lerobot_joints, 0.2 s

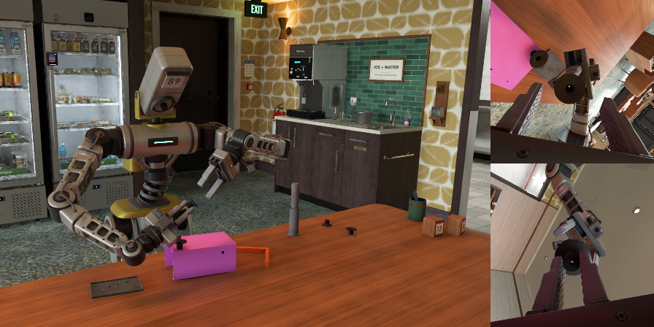R joints 51 37 -75 71 9 78 105, 450 -63 997, -14 87 48, -66 -44 61, 18. L joints 82 40 -72 107 -81 58 93, 451 4 1049, 14 -72 -68, 43 -57 69, 65. Torso joints 397. Base. Camera 1692 -629 1411, -83 52 -20, 53 85 2
{"right_j1.pos": 51.0, "right_j2.pos": 36.5, "right_j3.pos": -74.8, "right_j4.pos": 71.3, "right_j5.pos": 9.1, "right_j6.pos": 77.6, "right_j7.pos": 104.9, "right_grip.pos": 16, "left_j1.pos": 82.2, "left_j2.pos": 40.3, "left_j3.pos": -72.5, "left_j4.pos": 107.2, "left_j5.pos": -80.9, "left_j6.pos": 57.9, "left_j7.pos": 93.2, "left_grip.pos": 60, "t1.pos": 397.3, "forward.pos": 0.0, "left.pos": 0.0, "turn_left.pos": 0.0}

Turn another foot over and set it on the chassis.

{"right_j1.pos": 51.0, "right_j2.pos": 36.5, "right_j3.pos": -74.8, "right_j4.pos": 71.3, "right_j5.pos": 9.2, "right_j6.pos": 77.7, "right_j7.pos": 104.9, "right_grip.pos": 9, "left_j1.pos": 81.7, "left_j2.pos": 38.8, "left_j3.pos": -73.4, "left_j4.pos": 106.9, "left_j5.pos": -82.6, "left_j6.pos": 56.8, "left_j7.pos": 94.6, "left_grip.pos": 58, "t1.pos": 397.3, "forward.pos": 0.0, "left.pos": 0.0, "turn_left.pos": 0.0}
